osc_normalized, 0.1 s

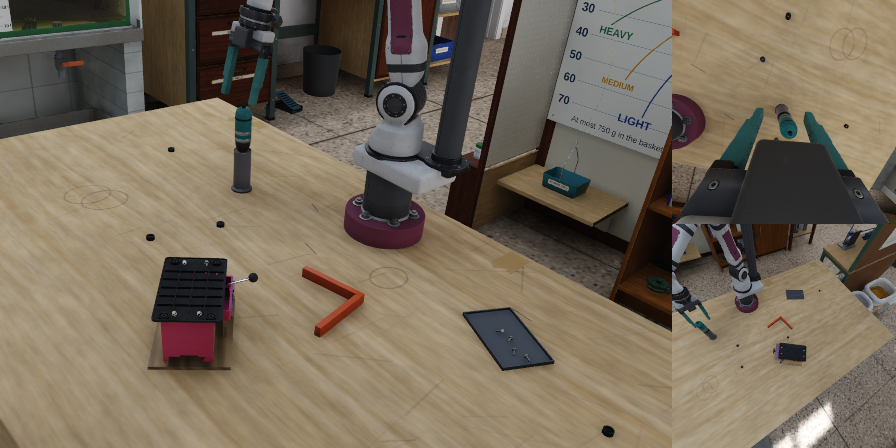R 175 -286 243, 21 -3 -98, 25 -96 9, 60. Camera 973 785 699, -63 -60 -49, -72 68 9

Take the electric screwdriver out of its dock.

[-0.043, -0.046, -0.018, 0.038, -0.018, -0.041, -0.50]
